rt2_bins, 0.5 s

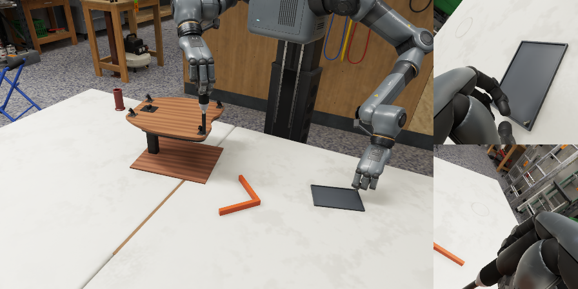R 635 103 1092, 6 7 -100, 49 87 9, 17, tips 8 31 122, 25 66 124, 6 62 123, -14 43 57. L 338 506 799, -13 7 -99, -99 -7 13, 0, tips 18 -35 107, 25 -58 108, 6 -44 75, -13 -40 67. Base. Camera 1197 638 1406, -64 -55 -54, -66 75 2

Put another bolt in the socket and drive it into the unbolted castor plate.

0 127 128 117 127 128 128 250 128 128 128 128 128 128 128 128 128 128 128 128 128 128 128 128 128 128 255 128 128 128 128 128 128 128 128 128 128 128 128 128 128 128
